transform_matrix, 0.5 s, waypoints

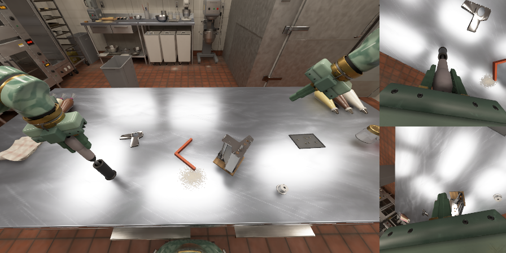R 566 -390 311, 34 32 -88, -60 -65 -47, 0. L 404 363 226, 0 0 -100, 33 -94 0, 34. Base. Head 0 46. Camera 162 0 575, 69 0 -72, 0 -100 0
right matrix: 0.726 -0.599 0.339 0.566 -0.688 -0.650 0.325 -0.390 0.026 -0.469 -0.883 0.311; gripper: 0.000
left matrix: 0.944 0.331 -0.003 0.404 0.331 -0.944 -0.003 0.363 -0.004 0.002 -1.000 0.226; gripper: 0.034
base: 0.000 0.000 0.000
head: 0.000 0.807

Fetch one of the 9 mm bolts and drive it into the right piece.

right matrix: 0.726 -0.599 0.339 0.566 -0.688 -0.649 0.325 -0.390 0.026 -0.469 -0.883 0.311
left matrix: 0.944 0.331 -0.003 0.404 0.331 -0.944 -0.003 0.362 -0.004 0.002 -1.000 0.310; gripper: 0.024
head: -0.002 0.808
